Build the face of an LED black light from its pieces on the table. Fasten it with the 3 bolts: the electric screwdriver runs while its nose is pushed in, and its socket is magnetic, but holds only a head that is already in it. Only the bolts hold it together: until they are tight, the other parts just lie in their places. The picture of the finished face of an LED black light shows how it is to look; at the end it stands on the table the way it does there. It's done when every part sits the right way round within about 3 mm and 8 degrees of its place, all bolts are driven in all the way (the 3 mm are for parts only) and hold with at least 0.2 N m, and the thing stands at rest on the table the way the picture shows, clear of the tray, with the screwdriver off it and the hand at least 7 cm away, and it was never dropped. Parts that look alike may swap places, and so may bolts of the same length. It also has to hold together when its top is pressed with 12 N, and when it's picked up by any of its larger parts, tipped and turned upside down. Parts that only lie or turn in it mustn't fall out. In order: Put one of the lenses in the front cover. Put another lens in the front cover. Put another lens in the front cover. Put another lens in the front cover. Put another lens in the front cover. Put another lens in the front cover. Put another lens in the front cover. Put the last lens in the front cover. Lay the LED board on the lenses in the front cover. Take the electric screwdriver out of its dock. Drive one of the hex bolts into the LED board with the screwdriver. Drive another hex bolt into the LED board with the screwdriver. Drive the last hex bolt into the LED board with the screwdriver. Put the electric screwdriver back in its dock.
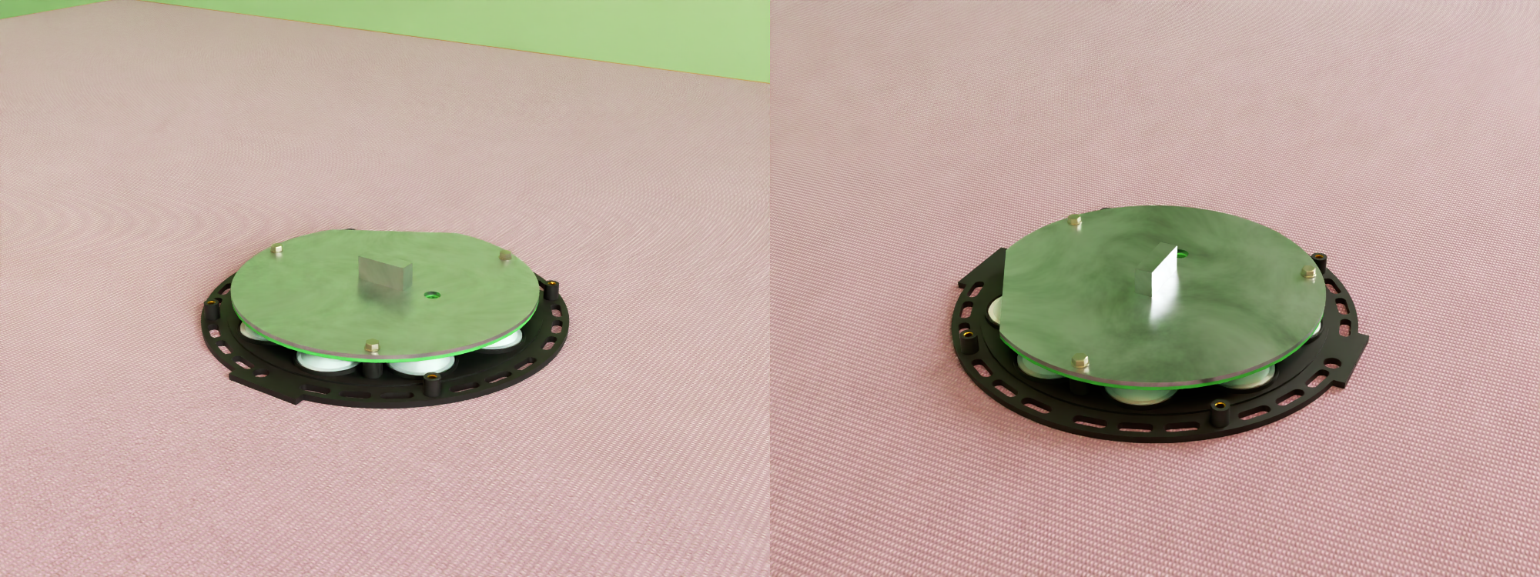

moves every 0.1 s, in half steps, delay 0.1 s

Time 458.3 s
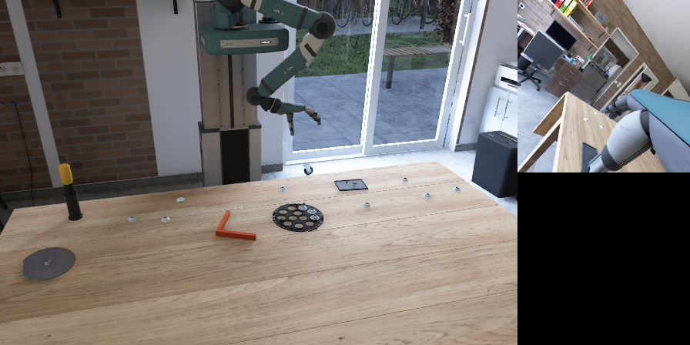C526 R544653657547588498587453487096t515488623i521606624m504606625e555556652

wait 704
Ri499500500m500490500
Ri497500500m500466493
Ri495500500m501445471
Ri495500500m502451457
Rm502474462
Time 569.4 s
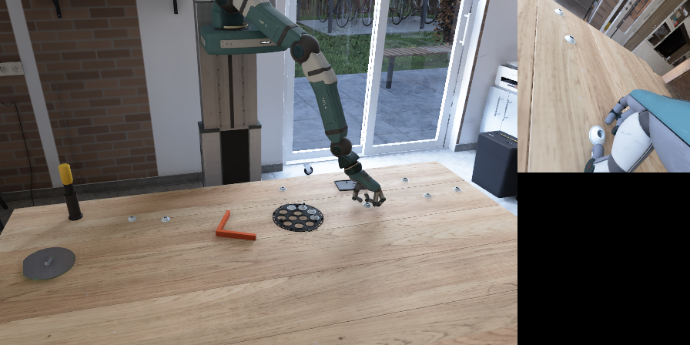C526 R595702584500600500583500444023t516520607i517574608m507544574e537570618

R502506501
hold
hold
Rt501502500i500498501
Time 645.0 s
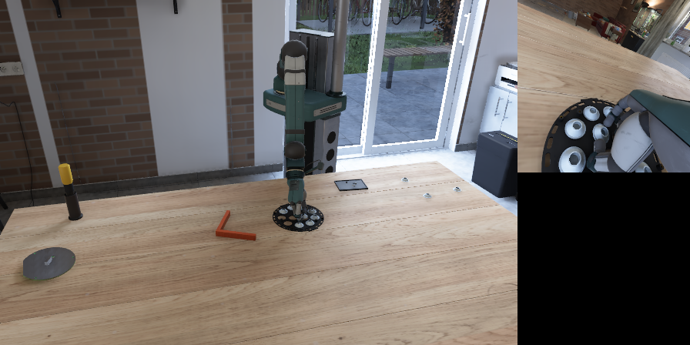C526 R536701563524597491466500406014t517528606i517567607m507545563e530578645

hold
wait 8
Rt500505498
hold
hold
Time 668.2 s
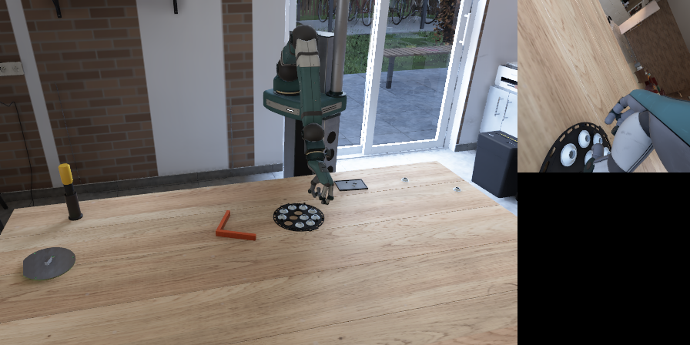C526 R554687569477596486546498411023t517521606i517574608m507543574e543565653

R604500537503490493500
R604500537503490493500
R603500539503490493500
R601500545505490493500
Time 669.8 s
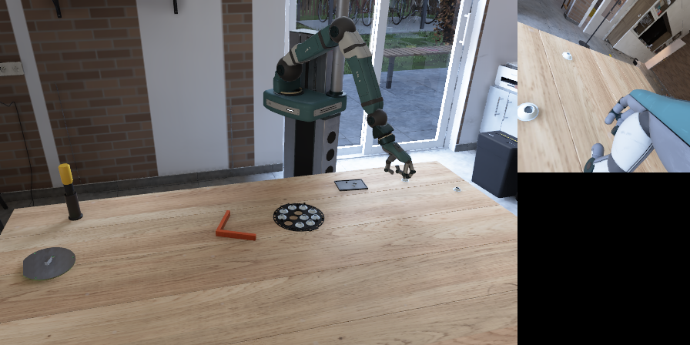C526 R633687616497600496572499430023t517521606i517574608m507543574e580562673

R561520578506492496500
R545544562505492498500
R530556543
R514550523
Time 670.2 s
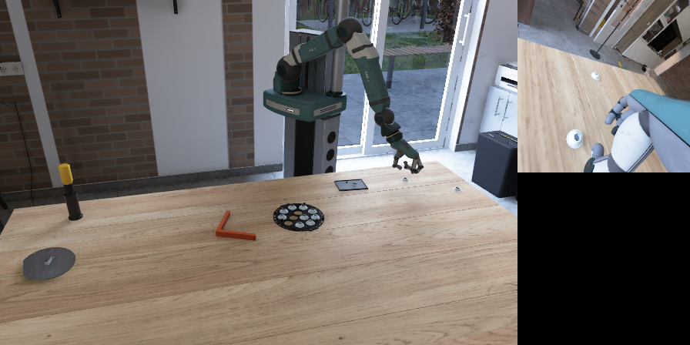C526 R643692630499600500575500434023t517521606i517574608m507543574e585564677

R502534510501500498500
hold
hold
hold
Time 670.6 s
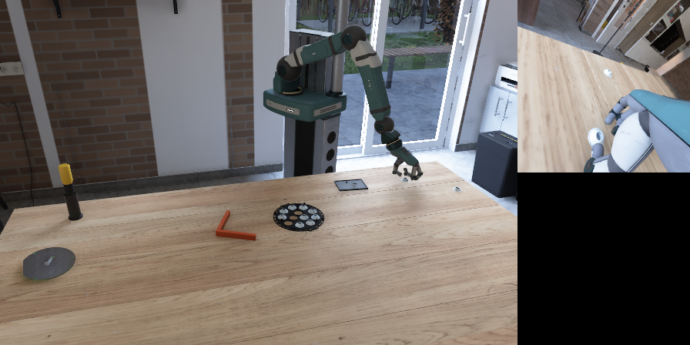C526 R645700633500600500576500435023t517521606i517574608m507543574e589570676

R500500500
R500500500
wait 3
R498506499
R496514498
R496518500
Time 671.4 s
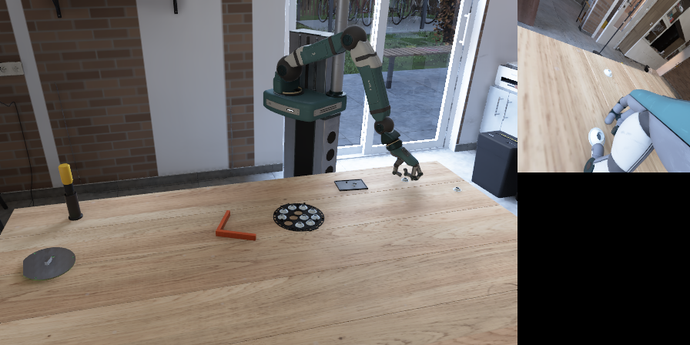C526 R645701633500600500576500435023t517521606i517574608m507543574e589571675

R497516501
R500510500
hold
hold
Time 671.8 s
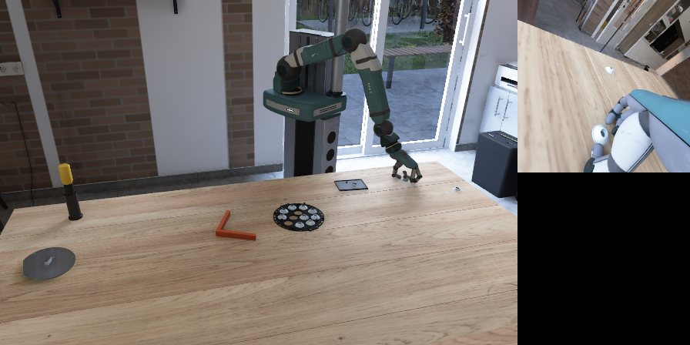C526 R645703633500600500576500435022t517521606i517573607m507543574e590572675

Rt500501500i500500501
Rt500503500i500497500m500500499
Rt500506499i500495499m500500497
Rt500506499
R497504501t501505499i501496499m500500497
Rt501504500i501497500m500500497
R497502501i500497500m500500497
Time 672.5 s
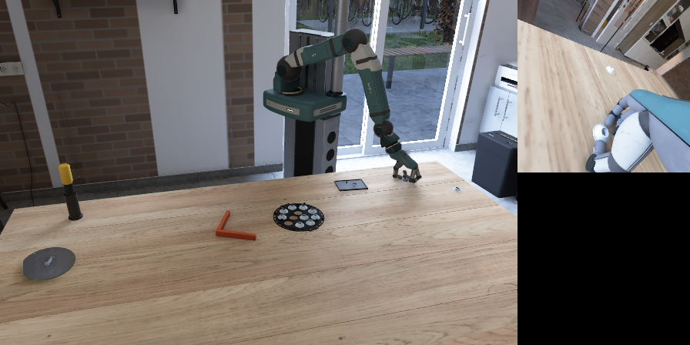C526 R644703633500600500576500435015t517526605i517568606m507543571e590572675

R497500501t500504500i500497500m500500497
R497496501t500504499i500496499m500500497
R497490501t501505499i501495499m500500497
R499486502m500500497
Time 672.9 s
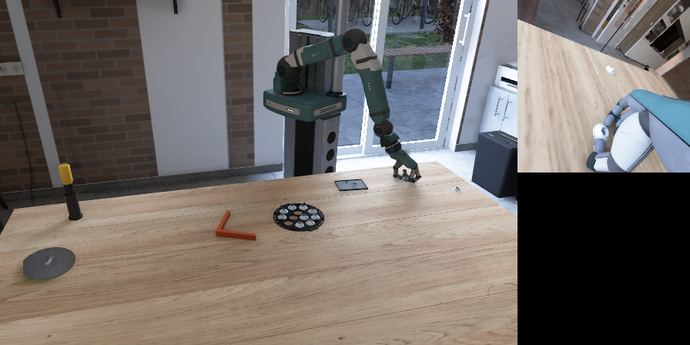C526 R644703633500600500576500435013t517528606i517567607m507543567e590572675

R499482502i501494498
R499480502t500506498m500501498
R500478500
R502480501m500501499
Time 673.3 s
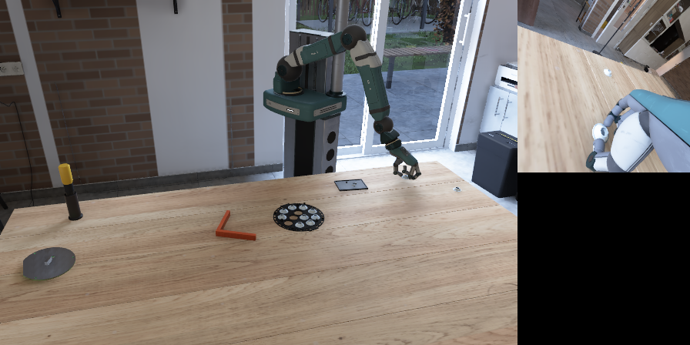C526 R644699633500600500576500435013t518527607i517567607m507544564e588568676

hold
hold
hold
hold
hold
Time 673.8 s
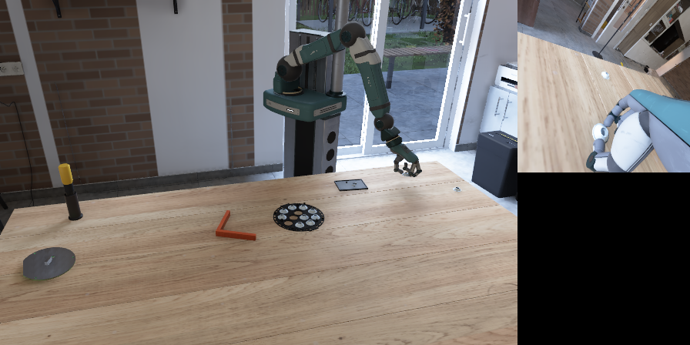C526 R644697633500600500576500435014t517527607i517567607m507545563e588567677

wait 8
R498486499
R497468497
R490454483502506501500
R479446463503512499500
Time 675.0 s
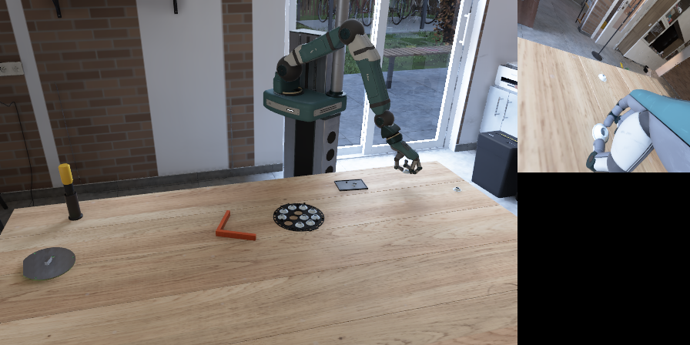C526 R643691631500600501575500434014t517527607i517567607m507545563e585563678

R464458441503518497500
R450478423503524497500
R442492415502526496500i501494498
R437498413502526494500
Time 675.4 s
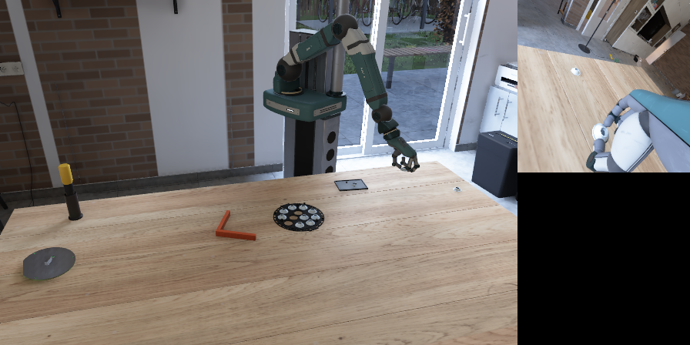C526 R634685617503600503563500422014t517527607i517567607m507545563e578560673

R432498415502528494500
R426498417502528496500t499506497
R422500422502526496500
R419502425502526496500
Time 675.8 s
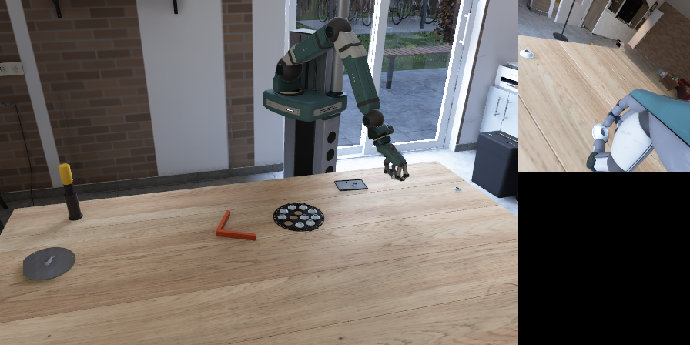C526 R619685599507600504546500411014t516527606i517567607m507545563e570562665

R417502428500526496500
R415500429500526496500t501506498
R413500433500526496500
R411500439500526496500
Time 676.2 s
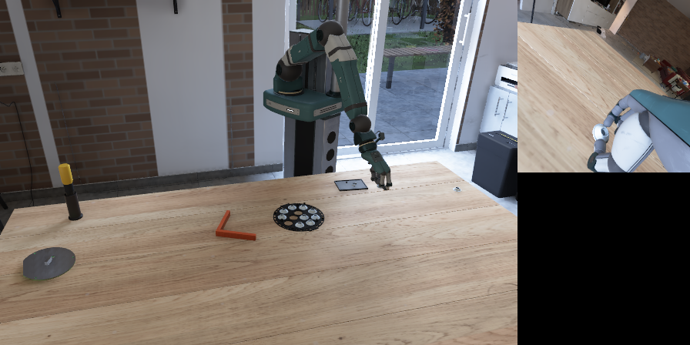C526 R602685584512599503527500404014t516527606i517567607m507545563e562564659

R409498444500526496500
R404498449500526496500
R404500451500524496500
R405502452500524496500
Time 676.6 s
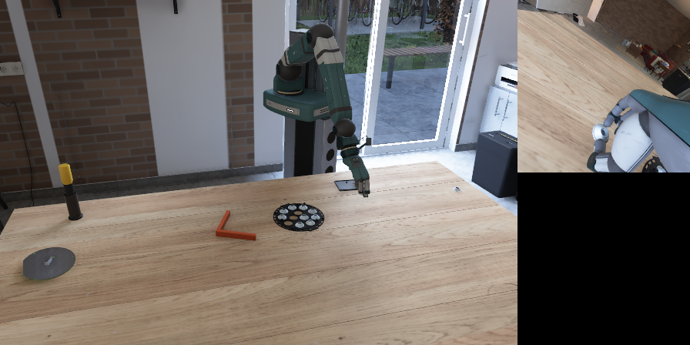C526 R583685573516599501508499400014t516527606i517567607m507545563e552566654

R402502454500524496500
R397502461500526496500
R396498465500526496500
R397498467500524496500
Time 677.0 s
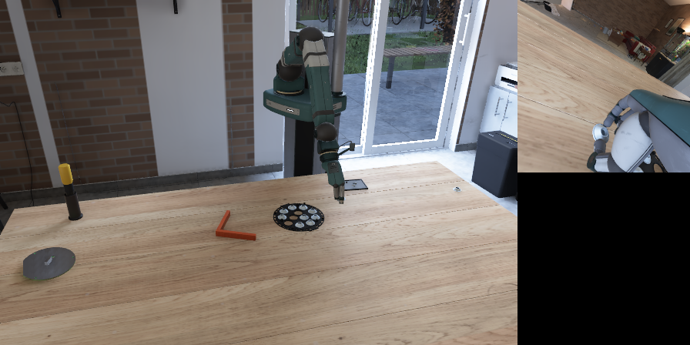C526 R562685564520598498489500401013t516527606i517567607m507545563e542568651

R397500467500524496500
R396500469500524496500
R393502475498524495500
R394502479498524495500
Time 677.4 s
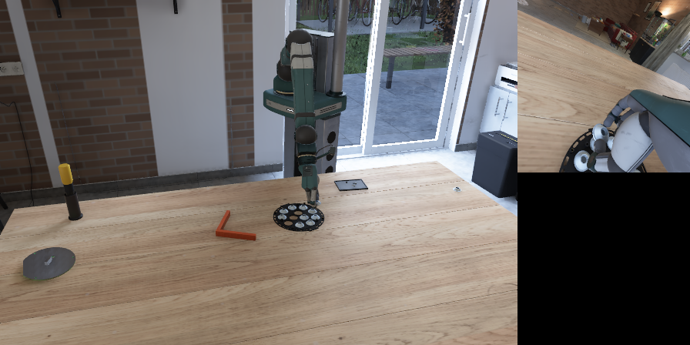C526 R540686557523597493471500404013t516527606i517567607m507545563e532570649

R405518484499520497500
R422542489499516497500
R448552494499512497500
R474546500
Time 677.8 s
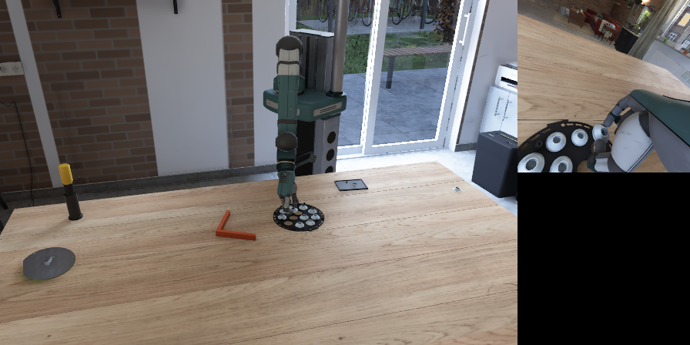C526 R524693555524597490459501409013t516527606i517567607m507545563e525577646

R488536502
R495528502
R497518501
hold
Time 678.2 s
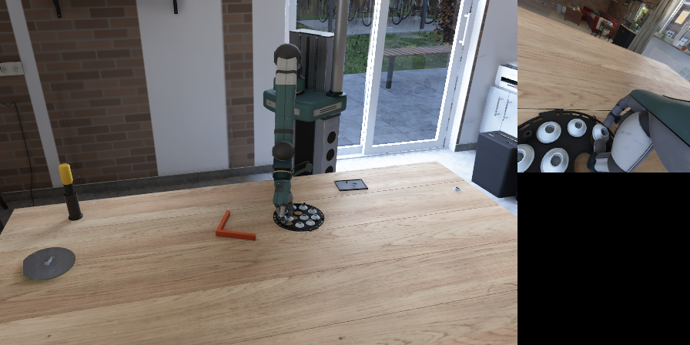C526 R523699555524597490459501409013t516527606i517567607m507545563e524581645

hold
hold
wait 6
R500502500
R500508500498500499500
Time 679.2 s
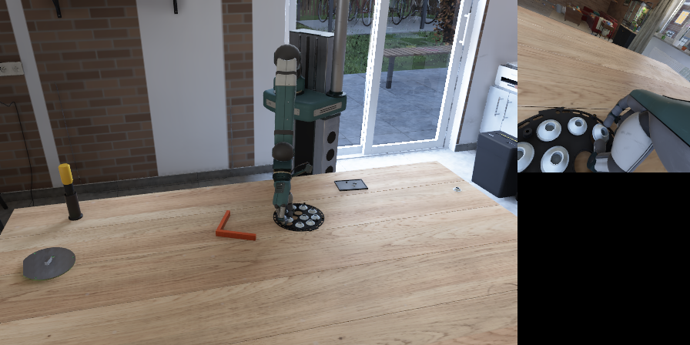C526 R523699555524597490459500409013t516527606i517567607m507545563e524582644

R499512502
R497508503
R497504503500500500500
R497502503
